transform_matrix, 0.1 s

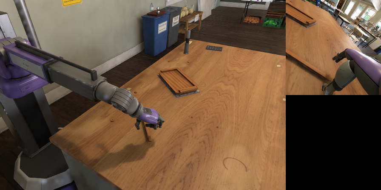R 819 136 92, -10 9 -99, 70 71 -1, 81, tips 15 0 122, 23 95 122, 6 97 123, -9 31 79, -18 32 70. Base. Camera 1155 -381 698, -47 67 -58, 82 57 -2
matrix: -0.706 0.701 -0.102 0.819 0.695 0.713 0.092 0.136 0.138 -0.006 -0.990 0.092; gripper: 0.081; thumb: 0.015 0.000 0.122; index: 0.023 0.095 0.122; middle: 0.006 0.097 0.123; ring: -0.009 0.031 0.079; little: -0.018 0.032 0.070
base: 0.000 0.000 0.000

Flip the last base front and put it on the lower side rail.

matrix: -0.706 0.705 -0.063 0.786 0.703 0.709 0.057 0.172 0.085 -0.004 -0.996 0.083; gripper: 0.064; thumb: 0.015 0.011 0.122; index: 0.023 0.088 0.123; middle: 0.006 0.086 0.123; ring: -0.009 0.031 0.078; little: -0.018 0.033 0.071
